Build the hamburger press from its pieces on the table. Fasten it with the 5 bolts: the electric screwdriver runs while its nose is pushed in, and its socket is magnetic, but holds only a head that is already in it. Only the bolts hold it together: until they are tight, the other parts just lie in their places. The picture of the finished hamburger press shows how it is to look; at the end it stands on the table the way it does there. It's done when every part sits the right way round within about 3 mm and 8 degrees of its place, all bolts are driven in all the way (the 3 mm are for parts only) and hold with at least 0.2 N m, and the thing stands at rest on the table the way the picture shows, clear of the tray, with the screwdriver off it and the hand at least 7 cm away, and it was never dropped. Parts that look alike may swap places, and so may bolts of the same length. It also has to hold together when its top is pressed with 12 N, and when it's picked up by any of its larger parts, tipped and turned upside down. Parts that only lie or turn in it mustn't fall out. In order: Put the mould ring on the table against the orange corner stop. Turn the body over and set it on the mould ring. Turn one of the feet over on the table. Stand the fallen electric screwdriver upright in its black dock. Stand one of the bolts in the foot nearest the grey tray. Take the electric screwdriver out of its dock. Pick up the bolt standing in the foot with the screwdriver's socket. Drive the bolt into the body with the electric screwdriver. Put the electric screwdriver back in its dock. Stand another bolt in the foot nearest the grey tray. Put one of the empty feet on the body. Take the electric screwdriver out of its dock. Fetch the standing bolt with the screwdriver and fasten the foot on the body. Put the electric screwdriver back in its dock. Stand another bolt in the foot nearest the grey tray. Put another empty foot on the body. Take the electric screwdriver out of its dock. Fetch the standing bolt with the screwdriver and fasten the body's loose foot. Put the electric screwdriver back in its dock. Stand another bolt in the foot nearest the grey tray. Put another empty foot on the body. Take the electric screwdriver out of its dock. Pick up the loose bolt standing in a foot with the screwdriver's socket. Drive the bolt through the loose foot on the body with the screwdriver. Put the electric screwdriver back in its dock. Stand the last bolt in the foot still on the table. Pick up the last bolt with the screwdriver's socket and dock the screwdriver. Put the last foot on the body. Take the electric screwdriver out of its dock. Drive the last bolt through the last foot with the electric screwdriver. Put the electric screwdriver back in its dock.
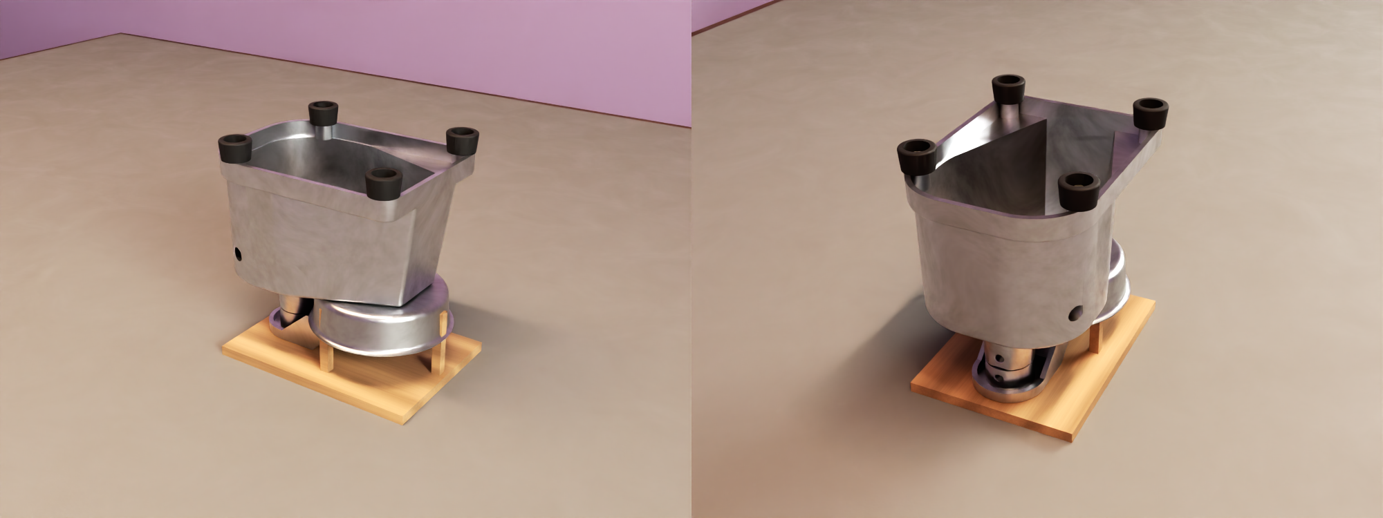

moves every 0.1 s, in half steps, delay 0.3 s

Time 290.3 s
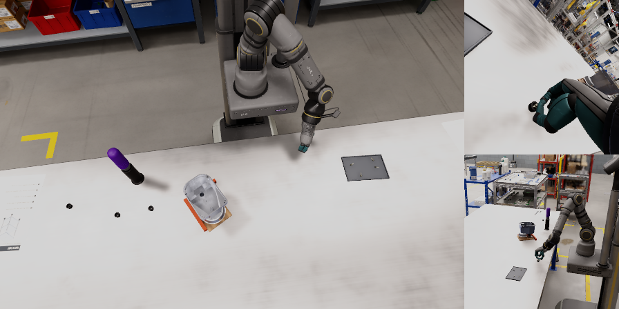C562 R559714366500600501460501408000t514535590i516541591m505537560e518610412

R488488504t504521484
R492492502t504520485i504482484m500500498
Rt504519487i504484486m500500498
Rt504518487m500501498
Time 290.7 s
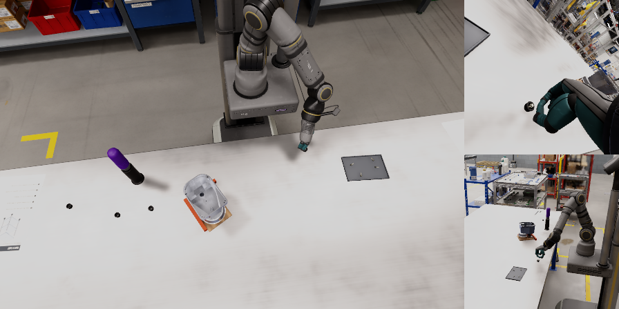C562 R558711367500600501460501408000t514535590i516541591m505537557e518608416

hold
hold
Rt504519486i504483485
hold
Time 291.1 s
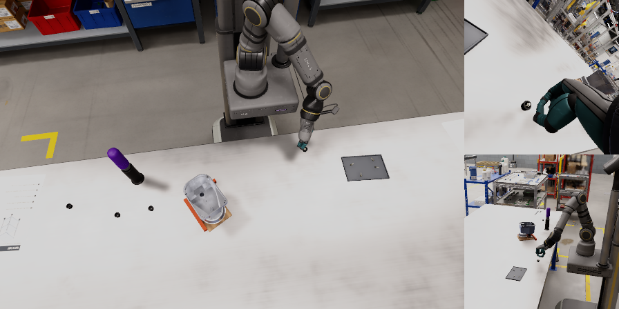C562 R557710367500600501460501408000t514535590i516541591m505538554e517607418

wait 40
Ri504484488
Rt503516492i502488492m500499502
Rt502506502i500499506m500497511
Rt498485514i498523515m498509536
Rt498462513i499541513m498535548
Rt498459509i500539506m498549539
Rt499468501i503525499m500545518
Rt500483497i503512497
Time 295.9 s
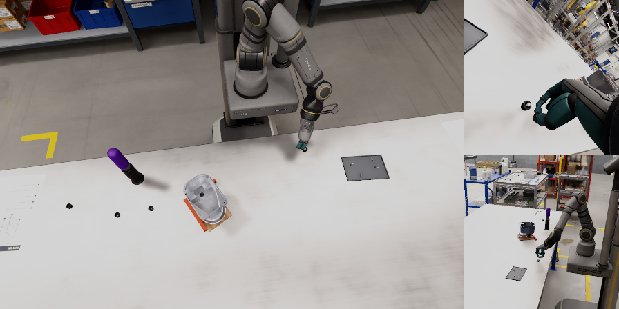C562 R557710367500600501460501408002t514530600i515553604m505537577e517607418

Rm500512499
hold
hold
hold
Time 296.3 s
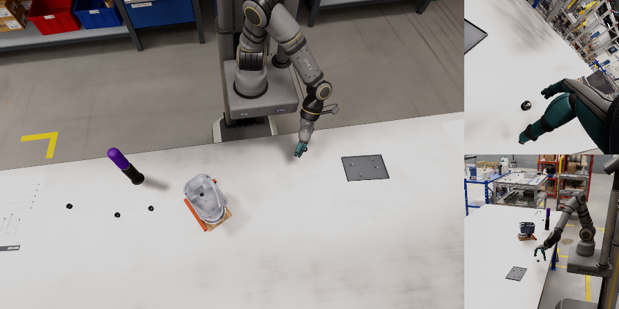C562 R557710367500600501460501408081t512492604i517586605m504586606e517607418

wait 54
R499494498
R499474498
R497446499t500507501i500497501m500497500
R488414504505506502500i500495501m500494500
R482394512511512503500i500495501
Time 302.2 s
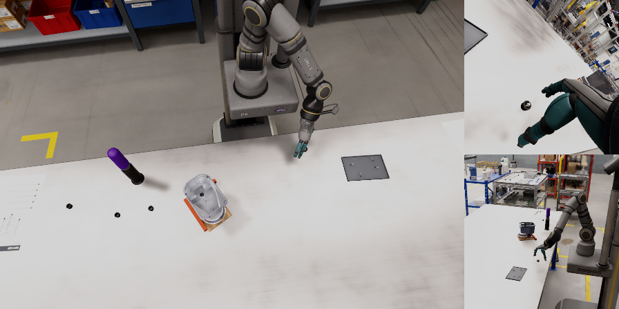C562 R557710367500600501460501408081t512490603i518589604m503590605e517607418

R475402525522520502500i500497500m500494500
R471422534530526502500i500500499
R470450537536530499500i500502498m500498500
R471470534539532497500i500503498
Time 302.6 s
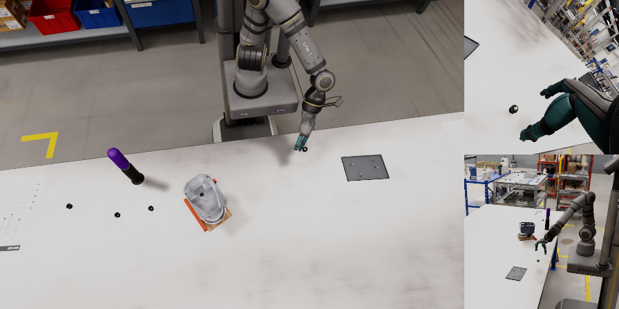C562 R555697368499600503457503410074t512496604i518581607m503584605e518604432

R473484530539530492500i500504498
R477490524540530490500t500501500i500505498
R482492517540530485500i500504498
R484494509540530481500i501504498
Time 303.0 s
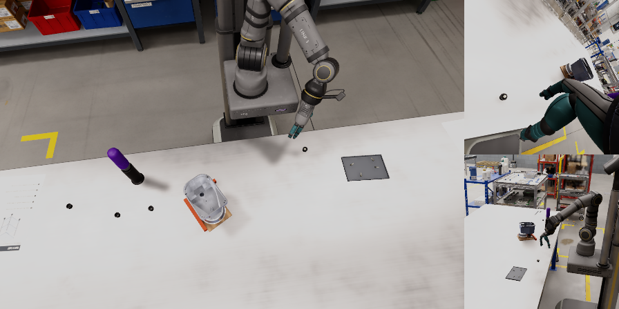C562 R551689374502598521443519420071t512497604i517579607m503582605e520604443

R486494496535528477500i501503498
R488492486533526473500t500499500i501503498
R487490475529526469500i500503498
R485488467527526465500i500504498
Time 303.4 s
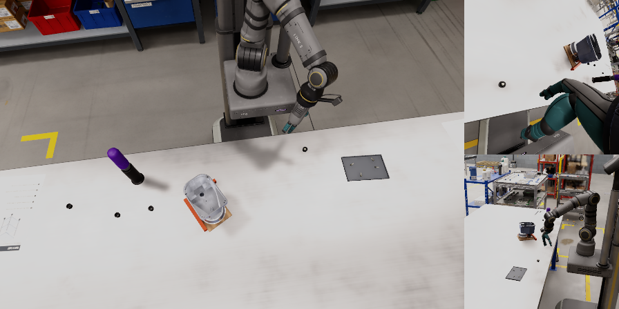C562 R549687378515590540434539436071t512498604i517580607m503582605e519604439

R481484456522526461500i500504498
R475482445517524459500i500504498
R468478436511524458500
R460478431507524458500
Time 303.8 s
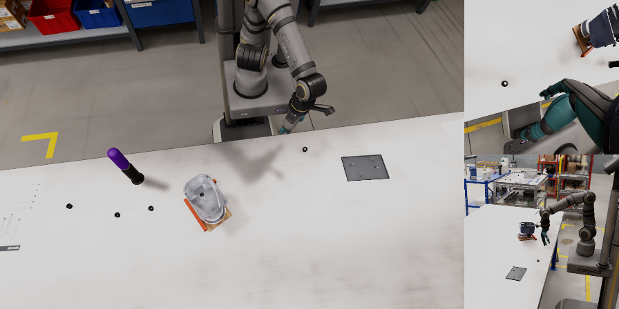C562 R547686375536579550434560454071t512497604i518579607m503582605e516604433

R450476425501524456500
R440476419497522456500
R427472415490522456500
R415470414484524458500
